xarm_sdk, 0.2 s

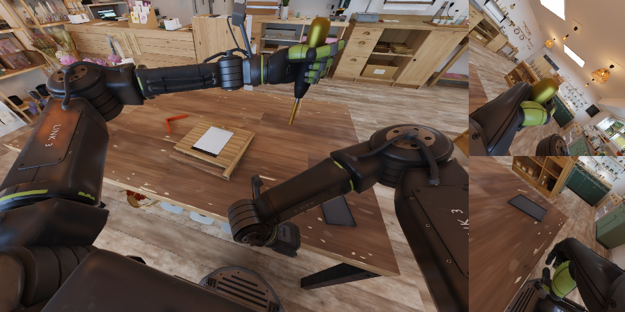R 278 -55 40, 14 5 -99, 17 -99 -2, 0, tips 18 36 106, 19 58 108, 7 44 74, -10 40 66, -22 40 59. L 469 -71 449, -48 -87 7, -87 47 -15, 0, tips 36 -63 102, 20 -35 72, 6 -34 71, -9 -29 67, -21 -28 66. Base. Head 17 47. Camera 100 24 543, 65 20 -73, 29 -96 0
right.set_servo_cartesian([277.9, -54.6, 40.5, -178.6, -8.2, 9.5])
right.set_gripper_position(0)
right.move_thumb(17.6, 35.7, 106.3)
right.move_index(18.6, 57.9, 108.1)
right.move_middle(6.5, 43.6, 74.2)
right.move_ring(-9.7, 40.4, 66.2)
right.move_little(-21.6, 39.6, 59.3)
left.set_servo_cartesian([469.4, -71.2, 449.4, -63.2, -80.5, 124.5])
left.set_gripper_position(0)
left.move_thumb(36.2, -63.2, 102.4)
left.move_index(19.7, -35.0, 71.7)
left.move_middle(5.7, -33.5, 71.4)
left.move_ring(-8.7, -29.3, 67.0)
left.move_little(-21.1, -28.0, 66.4)
base.move(0.0, 0.0, 0.0)
head.move(16.8, 46.8)

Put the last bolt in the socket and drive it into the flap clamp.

right.set_servo_cartesian([285.5, -50.6, 30.7, -179.6, -9.7, 15.6])
right.move_thumb(17.7, 36.2, 106.5)
right.move_index(18.7, 57.9, 108.5)
right.move_middle(5.7, 43.3, 73.9)
right.move_ring(-9.7, 40.6, 65.7)
right.move_little(-21.4, 39.5, 58.9)
left.set_servo_cartesian([469.1, -70.9, 450.0, -65.9, -80.7, 127.1])
left.set_gripper_position(4)
left.move_thumb(34.5, -65.8, 101.3)
left.move_index(21.4, -43.0, 55.8)
left.move_middle(6.2, -44.5, 55.4)
left.move_ring(-10.4, -43.3, 55.0)
left.move_little(-22.0, -39.1, 47.5)
base.move(0.1, 0.0, 0.0)
